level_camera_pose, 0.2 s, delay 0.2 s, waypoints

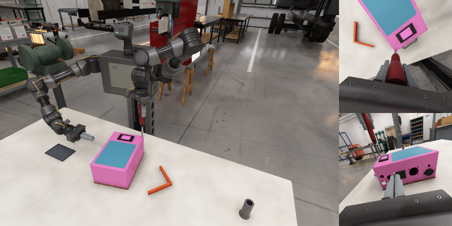R -415 710 843, 96 16 -25, -25 0 -97, 2. L -126 543 869, -1 100 0, -51 0 86, 35. Base. Camera 838, 2 53 85, 100 -4 0
R396677461596516475475500403002 L468636467499600500449500586035 B500500500

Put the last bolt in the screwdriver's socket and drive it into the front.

R396677461596516475475500403000 L465626467499600499442500581022
